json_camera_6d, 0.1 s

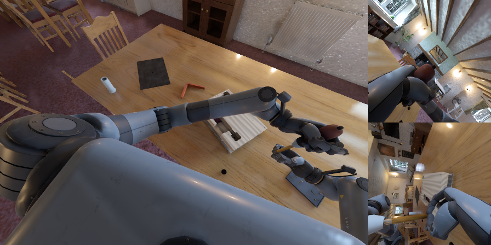R 367 119 505, -95 -29 -13, 2 -47 88, 0, tips 17 40 107, 24 51 109, 6 44 67, -13 41 60. L 374 92 316, 7 87 -49, -100 8 -1, 0, tips 38 -58 105, 24 -36 71, 6 -35 70, -12 -31 66. Base. Head 21 62. Camera 648, 0 -47 -88
{"right": {"position": [0.367, 0.119, 0.505], "rotation": [0.317, -0.832, -0.455, 0.020, -0.474, 0.880], "gripper": 0.000, "thumb": [0.017, 0.040, 0.107], "index": [0.024, 0.051, 0.109], "middle": [0.006, 0.044, 0.067], "ring": [-0.013, 0.041, 0.060]}, "left": {"position": [0.374, 0.092, 0.316], "rotation": [-0.028, -0.487, -0.873, -0.997, 0.076, -0.010], "gripper": 0.000, "thumb": [0.038, -0.058, 0.105], "index": [0.024, -0.036, 0.071], "middle": [0.006, -0.035, 0.070], "ring": [-0.012, -0.031, 0.066]}, "base": [0.000, 0.000, 0.000], "head": [0.366, 1.086]}

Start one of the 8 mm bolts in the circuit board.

{"right": {"position": [0.368, 0.118, 0.503], "rotation": [0.248, -0.852, -0.462, 0.069, -0.460, 0.885], "gripper": 0.000, "thumb": [0.018, 0.043, 0.106], "index": [0.024, 0.047, 0.107], "middle": [0.006, 0.044, 0.068], "ring": [-0.013, 0.041, 0.060]}, "left": {"position": [0.374, 0.092, 0.316], "rotation": [-0.034, -0.484, -0.874, -0.997, 0.078, -0.005], "gripper": 0.000, "thumb": [0.036, -0.064, 0.102], "index": [0.025, -0.044, 0.056], "middle": [0.006, -0.046, 0.058], "ring": [-0.013, -0.043, 0.051]}, "base": [0.000, 0.000, 0.000], "head": [0.366, 1.086]}
